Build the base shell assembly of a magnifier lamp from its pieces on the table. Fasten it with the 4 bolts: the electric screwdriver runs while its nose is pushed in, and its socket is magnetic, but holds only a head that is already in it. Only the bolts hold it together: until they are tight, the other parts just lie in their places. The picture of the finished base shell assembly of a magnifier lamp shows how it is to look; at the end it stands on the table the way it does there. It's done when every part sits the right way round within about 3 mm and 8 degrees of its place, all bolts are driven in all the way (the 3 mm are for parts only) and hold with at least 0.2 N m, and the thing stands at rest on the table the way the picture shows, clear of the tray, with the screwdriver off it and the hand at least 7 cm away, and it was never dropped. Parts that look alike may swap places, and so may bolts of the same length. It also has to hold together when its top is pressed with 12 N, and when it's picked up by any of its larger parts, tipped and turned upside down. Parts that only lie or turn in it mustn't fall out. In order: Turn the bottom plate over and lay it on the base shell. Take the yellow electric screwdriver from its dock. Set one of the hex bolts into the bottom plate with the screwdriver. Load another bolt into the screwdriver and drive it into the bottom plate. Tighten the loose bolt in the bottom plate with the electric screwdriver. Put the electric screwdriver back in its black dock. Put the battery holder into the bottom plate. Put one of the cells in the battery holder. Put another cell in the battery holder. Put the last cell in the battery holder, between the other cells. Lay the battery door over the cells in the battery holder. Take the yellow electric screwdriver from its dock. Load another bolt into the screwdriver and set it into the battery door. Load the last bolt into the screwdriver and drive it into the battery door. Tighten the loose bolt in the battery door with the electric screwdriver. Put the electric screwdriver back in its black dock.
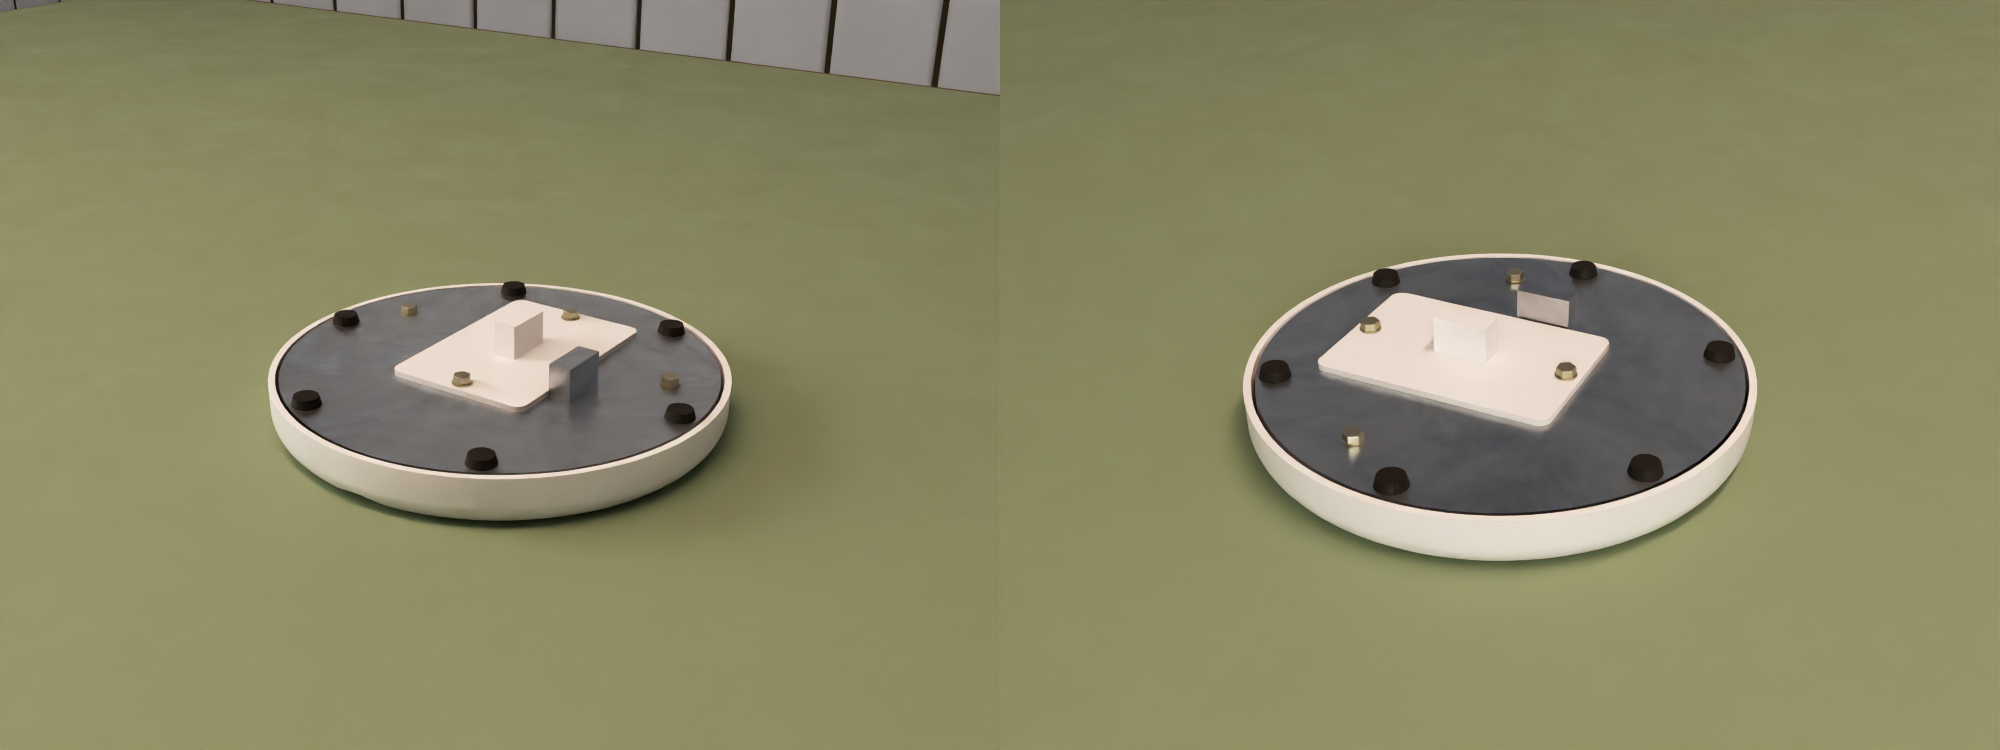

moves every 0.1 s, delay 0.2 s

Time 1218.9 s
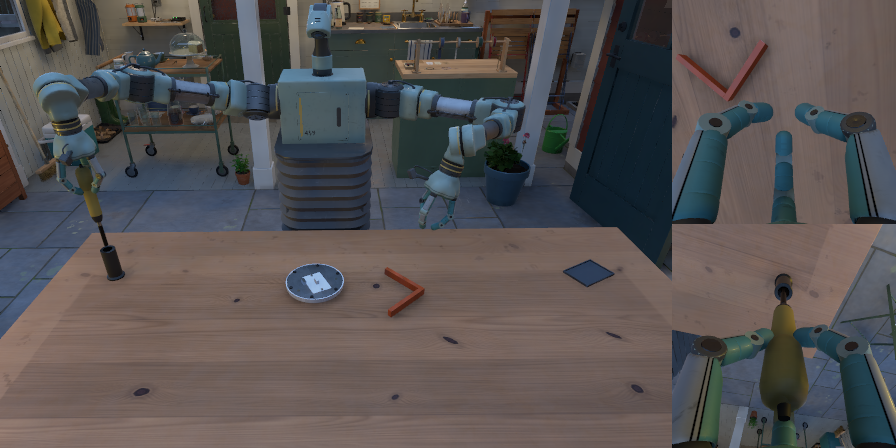C531 R339628511499600503403498526022t500480645i517509645m484509646e357579577 L559661520468594488466500594026t500521646i518490647m482490646e623606582

R501523502t502529483
R501528502t502529482
R501530502t502529483
R501530502t502529482
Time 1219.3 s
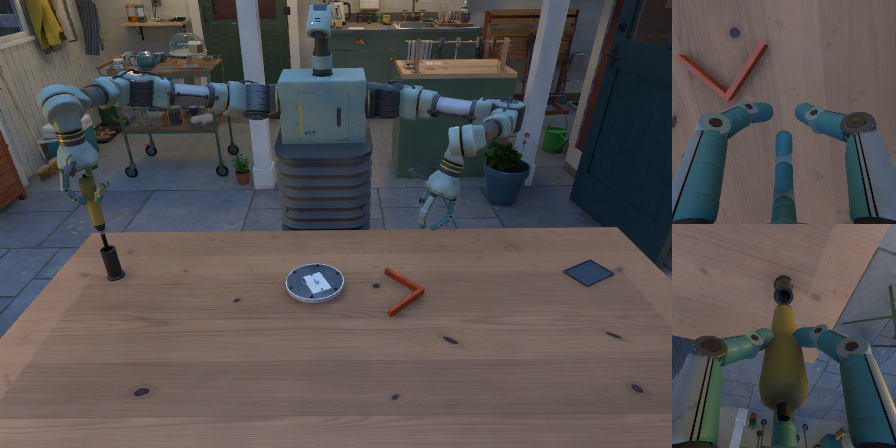C531 R339635511499600503403498526022t500480645i517509645m484509646e355583578 L559661520468594488466500594026t500521646i518490647m482490646e623606582

R501527501t502529483
R501522501t502529483
R501515501t502529483
R501509501t502529483
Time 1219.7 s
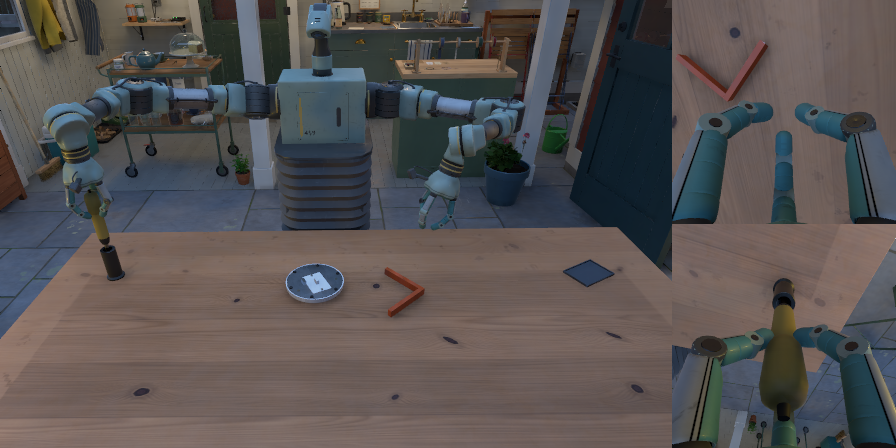C531 R339644511499600503403498526022t500480645i517509645m484509646e353588579 L559661520468594488466500594026t500521646i518490647m482490646e623606582

R501504502t502530482
Rt502530482
R501498501t502529483
Rt502529483
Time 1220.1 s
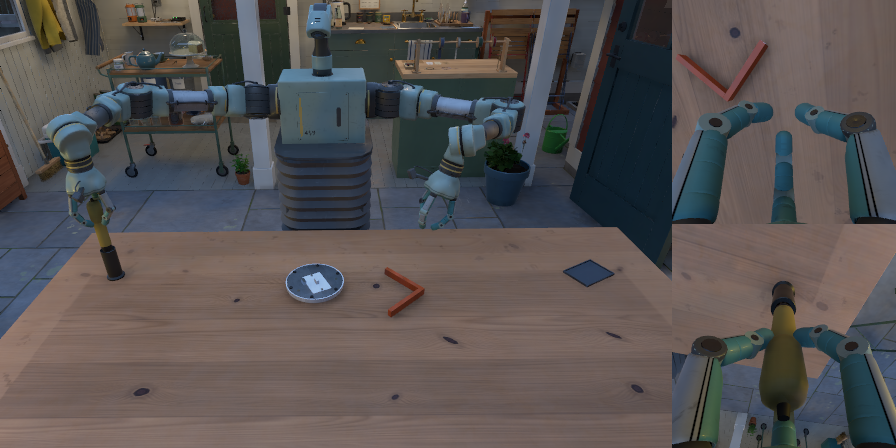C531 R339650511499600503403498526022t500480645i517509645m484509646e353591579 L559661520468594488466500594026t500521646i518490647m482490646e623606582

Rt502529483
Rt502529482
Rt502529482
Rt502529482
R501498502t501519491i478484485m518489490
Rt500503499i496497498m503498499
Rt500499500i501500500m499500500
Rt500498500i502501500m498501500
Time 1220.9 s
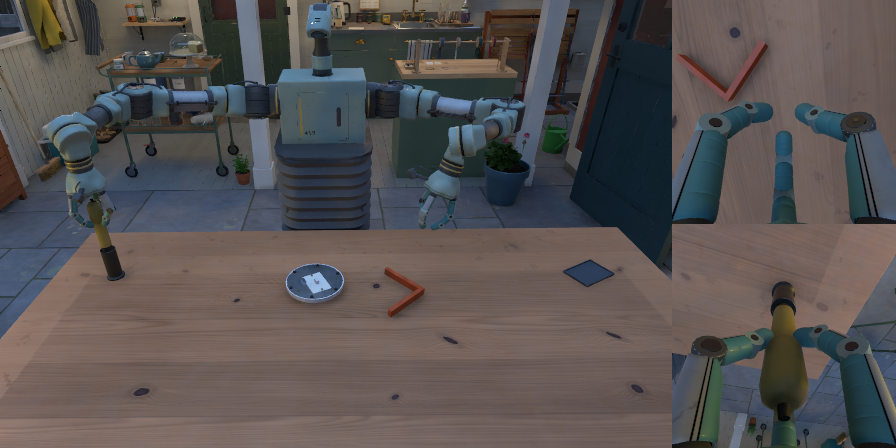C531 R339651511499600503403498526022t500480645i517509645m484509646e353591579 L559661520468594488466500594026t500521646i518490647m482490646e623606582

Rt500497499i502501499m498502499
R501498501t500494500i505503500m493504500
Rt500484500i514509500m486509500
Rt500486501i514509501m486508500
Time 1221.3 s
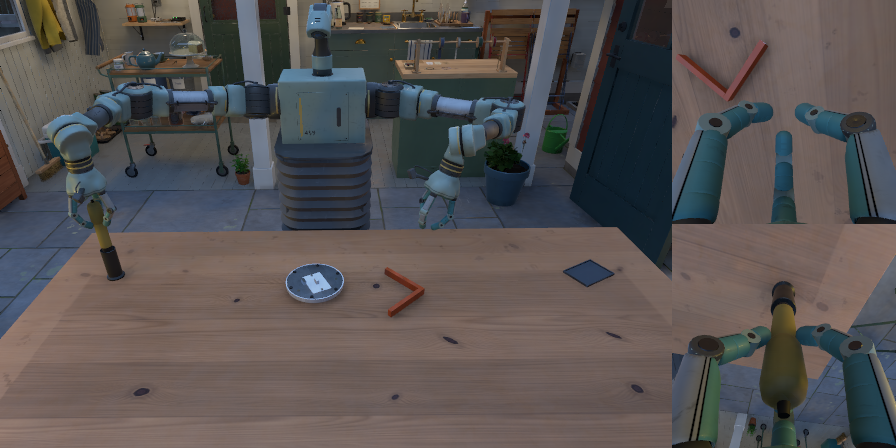C531 R339651511499600503403498526029t500477646i520511646m481510646e353591579 L559661520468594488466500594026t500521646i518490647m482490646e623606582

Ri510506501
hold
hold
hold
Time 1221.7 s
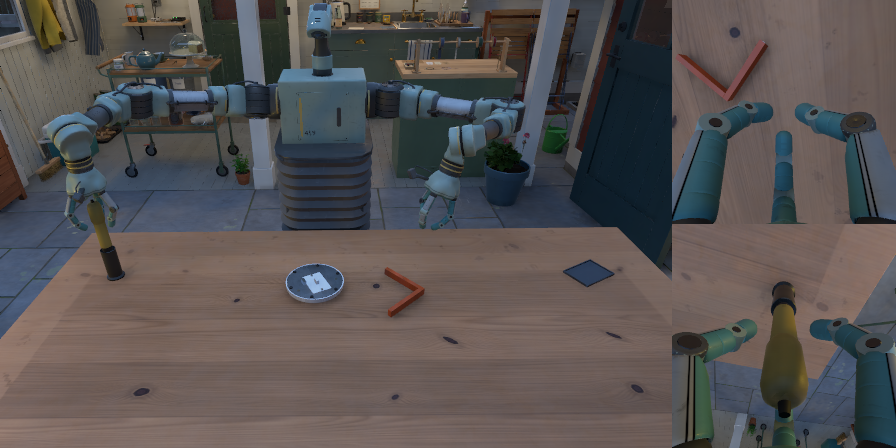C531 R339651511499600503403498526059t500462646i533519646m468519646e353591579 L559661520468594488466500594026t500521646i518490647m482490646e623606582

R501497501
R500493501
R500485500
R500474500
R501465500
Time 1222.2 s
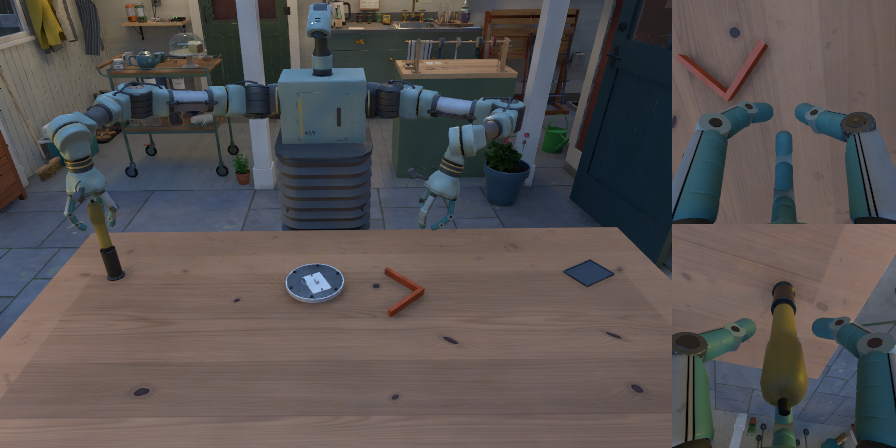C531 R339650511499600503403498526062t500461647i534519647m466519646e353591579 L559661520468594488466500594026t500521646i518490647m482490646e623606582

R502458501
R502455501
R502456501
R501462501
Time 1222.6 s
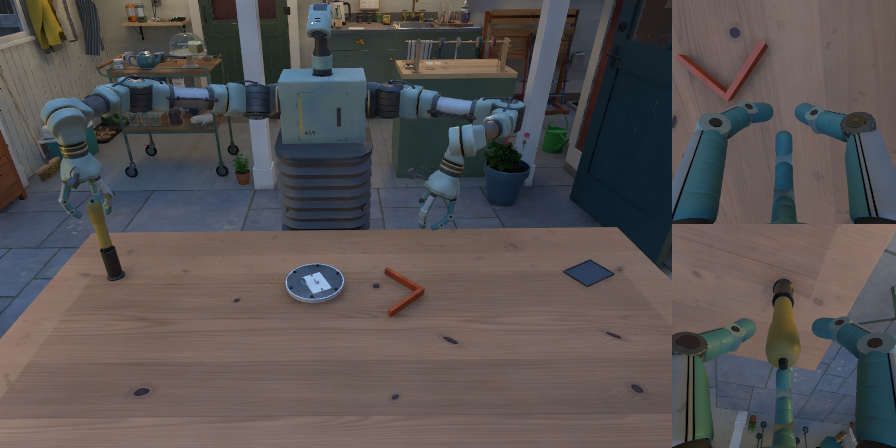C531 R339639511499600503403498526062t500461647i534519647m466519646e354586578 L559661520468594488466500594026t500521646i518490647m482490646e623606582

R500471501
R500481501
hold
R501495502
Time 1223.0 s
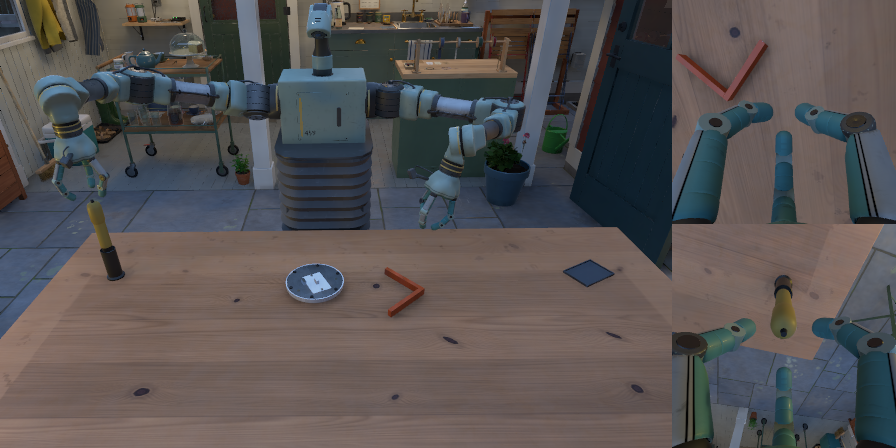C531 R339627511499600503403498526062t500461647i534519647m466519646e357580577 L559661520468594488466500594026t500521646i518490647m482490646e623606582

R501498502
hold
hold
hold
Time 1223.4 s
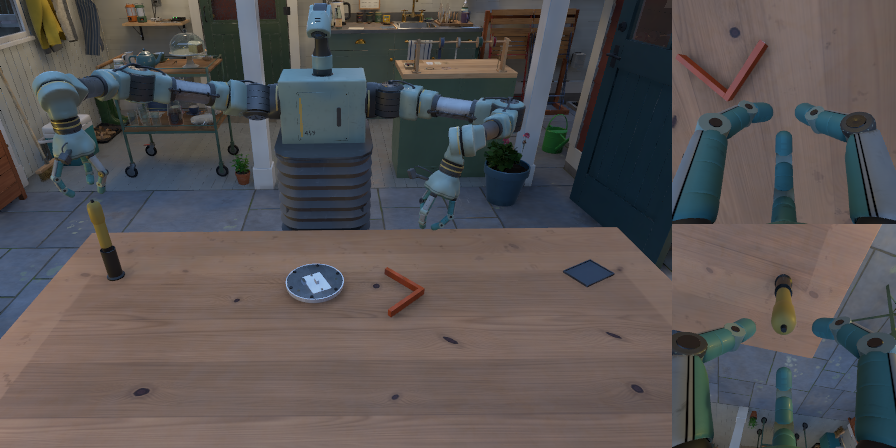C531 R339626511499600503403498526062t500461647i534519647m466519646e357578577 L559661520468594488466500594026t500521646i518490647m482490646e623606582

hold
hold
hold
hold
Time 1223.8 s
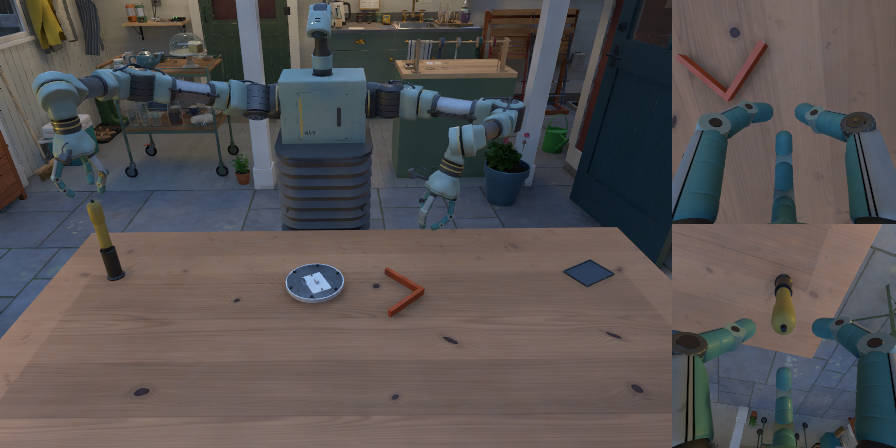C531 R339626511499600503403498526062t500461647i534519647m466519646e357578577 L559661520468594488466500594026t500521646i518490647m482490646e623606582

hold
hold
hold
hold
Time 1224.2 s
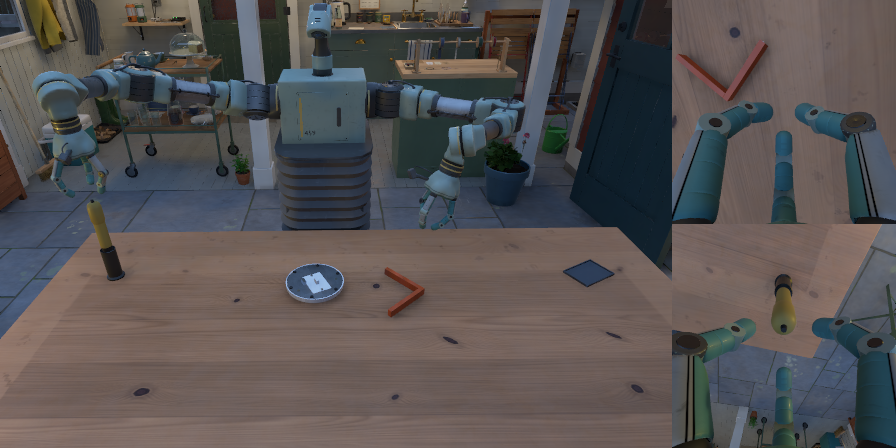C531 R339626511499600503403498526062t500461647i534519647m466519646e357578577 L559661520468594488466500594026t500521646i518490647m482490646e623606582

done
